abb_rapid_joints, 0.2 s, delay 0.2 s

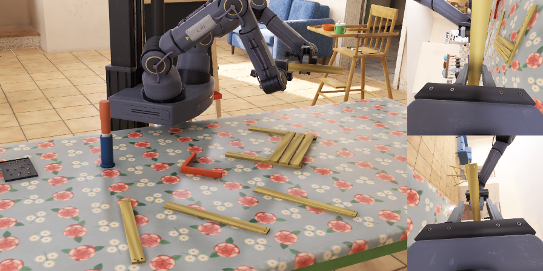R joints -15 56 -10 101 94 75 -65, 461 107 983, 0 100 -1, 0 1 100, 52. L joints 51 56 39 82 34 74 -33, 521 200 980, 11 -99 -7, -1 7 -100, 30. Torso joints 509. Base. Camera 802 -1834 1446, -30 88 -36, 94 33 2
T_ROB_R: MoveAbsJ [-15.3,56.3,-10.0,101.2,93.6,74.8,-65.1], vmax, fine, tool0;
T_ROB_R: g_MoveTo 51.9;
T_ROB_L: MoveAbsJ [50.8,55.5,38.7,82.0,33.5,73.5,-32.8], vmax, fine, tool0;
T_ROB_L: g_MoveTo 29.9;
Set_torso [509.2];
Set_base [0.0,0.0,0.0];

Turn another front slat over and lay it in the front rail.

T_ROB_R: MoveAbsJ [-17.3,58.8,-7.6,99.3,96.6,72.3,-65.9], vmax, fine, tool0;
T_ROB_L: MoveAbsJ [47.4,60.2,38.9,77.2,32.2,79.2,-31.5], vmax, fine, tool0;
T_ROB_L: g_MoveTo 20.9;
